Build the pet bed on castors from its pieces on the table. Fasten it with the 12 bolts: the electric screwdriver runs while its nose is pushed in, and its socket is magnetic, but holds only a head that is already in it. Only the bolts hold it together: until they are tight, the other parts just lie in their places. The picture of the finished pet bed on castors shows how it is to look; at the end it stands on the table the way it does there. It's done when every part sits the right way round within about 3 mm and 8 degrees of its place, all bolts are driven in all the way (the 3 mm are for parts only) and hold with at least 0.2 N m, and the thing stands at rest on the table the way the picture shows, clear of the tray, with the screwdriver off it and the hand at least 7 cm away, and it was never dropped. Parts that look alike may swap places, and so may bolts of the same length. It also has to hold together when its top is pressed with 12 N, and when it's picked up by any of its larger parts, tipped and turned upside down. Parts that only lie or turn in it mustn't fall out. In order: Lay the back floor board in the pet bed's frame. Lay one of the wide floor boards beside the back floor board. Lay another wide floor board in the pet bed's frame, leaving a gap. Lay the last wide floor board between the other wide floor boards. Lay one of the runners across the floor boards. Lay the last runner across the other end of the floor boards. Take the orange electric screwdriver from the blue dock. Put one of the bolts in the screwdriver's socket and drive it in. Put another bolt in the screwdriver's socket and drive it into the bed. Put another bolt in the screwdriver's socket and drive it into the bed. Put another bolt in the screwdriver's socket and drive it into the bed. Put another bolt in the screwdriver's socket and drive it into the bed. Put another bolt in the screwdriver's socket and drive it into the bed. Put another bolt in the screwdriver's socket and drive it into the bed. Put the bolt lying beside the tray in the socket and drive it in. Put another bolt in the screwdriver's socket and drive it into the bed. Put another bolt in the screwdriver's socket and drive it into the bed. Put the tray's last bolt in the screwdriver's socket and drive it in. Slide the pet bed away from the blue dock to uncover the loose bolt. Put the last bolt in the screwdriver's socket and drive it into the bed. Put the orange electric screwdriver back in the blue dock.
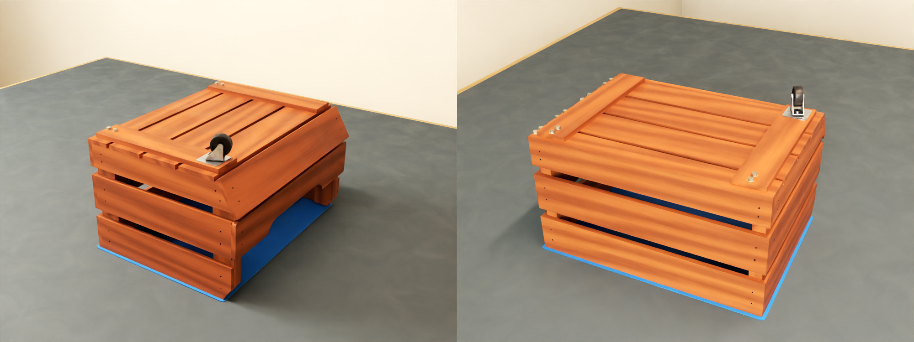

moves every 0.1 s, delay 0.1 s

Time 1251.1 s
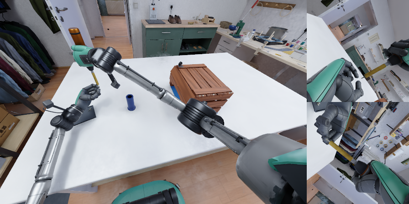C547 R431553363477512597404514475000t534564602i520539566m506538566r491534562l478532559e538570294 L435589348586481547548499412001t517465606i518442608m506456574r490460566l479461559e425602222 E486537

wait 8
Rm499510493
hold
hold
hold
Ri501508491
hold
R500498499 L500500500
R501496499 L500502500500500501500
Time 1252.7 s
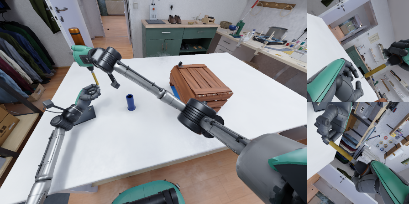C547 R431553363477512597404514475000t534564602i520539566m505538566r491534562l478532559e538570294 L435589348586481547548499412001t517465606i518442608m506456574r490460566l479461559e425602223 E486537

R502491499m500510493 L499503500500500503500
R508483499 L496502502500499509500
R515475498499499500500 L492501505500499516500
R524468497499498500500 L488498508499499524500
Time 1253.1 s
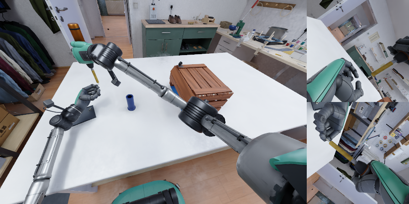C547 R434546363476512596404514475000t534564602i520539566m505538566r491534562l478532559e540568296 L433591349587492548549505413001t517465606i518442608m506456574r490460566l479461559e422601223 E486537

R531464496499498500500e526484512 L485497509498499530500
R534461496499498500500 L481495509497498533500
R535461496e529480511 L476496509496496533500
R535461496499498499500 L469497507494494532500
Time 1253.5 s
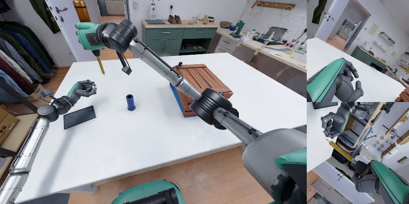C547 R447532361473512596405514472000t534564602i520539566m505538566r491534562l478532559e551562301 L425591354580532550545523413001t517465606i518442608m506456574r490460566l479461559e407593226 E486537

R535460496i500508491 L463497506492492530500
R534460496499498500500r498510493 L459496504491490528500
R534461496499498500500 L457496502490488527500
R536463496499498500500l500507490 L455496498489486524500
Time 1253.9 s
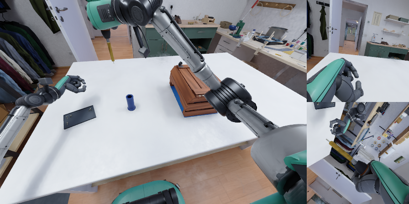C547 R461516359470512595406514469000t534564602i520539566m505538566r490534562l478532559e561554303 L408591356553567553545531416001t517465606i518442608m506456574r490460566l479461559e396584227 E486537

R538466495499498500500 L455496494489485521500
R542476494499498500500 L456494492489484518500
R546484494499498500500 L457495490488484516500
R550493494499498499500 L459495486488482514500
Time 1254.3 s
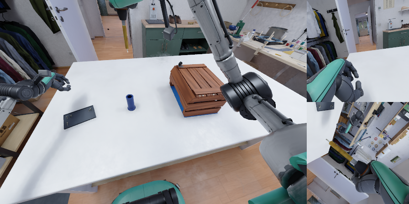C547 R478506357467512594407514466000t534564602i520539566m505538566r490534562l478532559e573551302 L388590353521585548555531422001t517465606i518442608m506456574r490460566l479461559e393580228 E486537

R551495494499497500500r499510492 L461496481488480512500
R551497494499497500500 L463496477489478510500
R551497494499497500500 L466497474489476508500
R551497494 L473500470489474506500
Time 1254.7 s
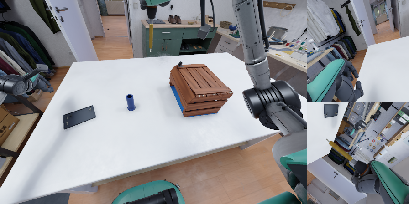C547 R499504354463512592409514462000t534564602i520539566m505538566r490534562l478532559e589552294 L371589343495593537573529438001t517465606i518442608m506456574r490460566l479461559e391578228 E486537

R550497495499498500500l501507489 L480504468490472504500
R550499495499497499500 L491509467492470502500e505502506
R549504495499497499500e526508475 L502513467493469499500
R546514496499498500500 L514518468496469497500
